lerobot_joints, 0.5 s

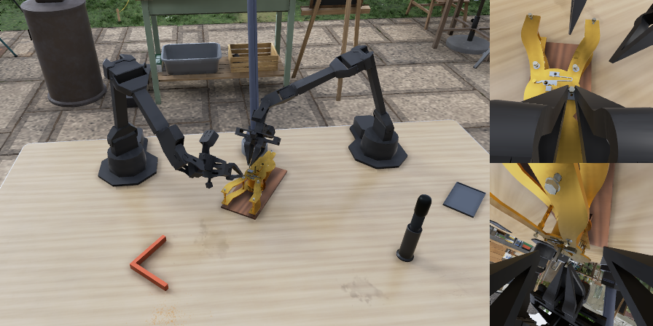R joints 39 11 121 71 59 28, 255 -103 99, -34 76 -55, -68 -61 -41, 64. L joints 85 23 90 -41 50 76, 209 -42 105, 54 -32 -78, -52 -86 -1, 6. Camera 1282 -183 918, -79 9 -60, 11 99 0
{"right_j1.pos": 38.6, "right_j2.pos": 11.0, "right_j3.pos": 120.8, "right_j4.pos": 71.3, "right_j5.pos": 58.6, "right_j6.pos": 28.0, "right_grip.pos": 97, "left_j1.pos": 84.9, "left_j2.pos": 23.2, "left_j3.pos": 89.7, "left_j4.pos": -41.3, "left_j5.pos": 50.4, "left_j6.pos": 75.9, "left_grip.pos": 9}

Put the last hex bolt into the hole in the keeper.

{"right_j1.pos": 38.6, "right_j2.pos": 11.0, "right_j3.pos": 120.9, "right_j4.pos": 71.3, "right_j5.pos": 58.6, "right_j6.pos": 28.0, "right_grip.pos": 97, "left_j1.pos": 85.0, "left_j2.pos": 23.4, "left_j3.pos": 90.0, "left_j4.pos": -41.8, "left_j5.pos": 50.1, "left_j6.pos": 76.7, "left_grip.pos": 0}
